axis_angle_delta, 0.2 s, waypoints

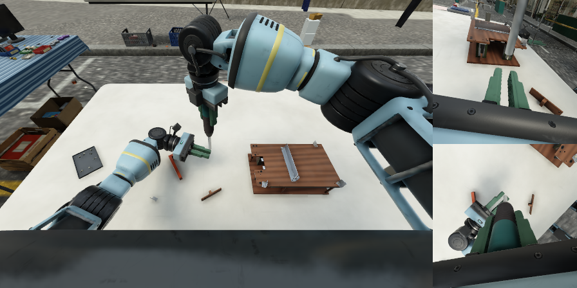R 509 24 289, 3 -3 -100, -71 -71 0, 32. L 509 37 100, -25 -96 -15, -97 26 0, 12. Base. Camera 156 0 610, 62 0 -78, 0 -100 0

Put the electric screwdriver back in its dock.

right position: -0.2 0.3 -0.7; gripper: 0.0
left position: 0.0 0.0 0.0
base: 0.0 0.0 0.0
